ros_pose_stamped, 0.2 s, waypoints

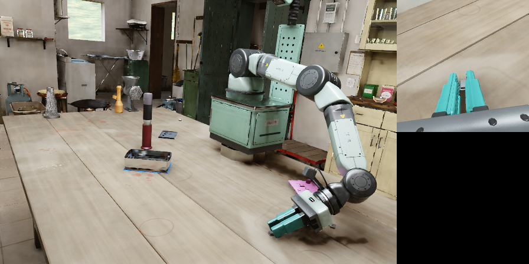R 338 465 18, 78 -38 -49, -44 -90 0, 14. Camera 884 850 420, -58 -77 -27, -81 58 8
pose: {position: {x: 0.3384, y: 0.4651, z: 0.0181}, orientation: {x: 0.842, y: -0.196, z: 0.490, w: 0.114}}
gripper: {position: 0.0141}

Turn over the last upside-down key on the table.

pose: {position: {x: 0.3384, y: 0.4650, z: 0.0172}, orientation: {x: 0.843, y: -0.198, z: 0.488, w: 0.111}}
gripper: {position: 0.0101}
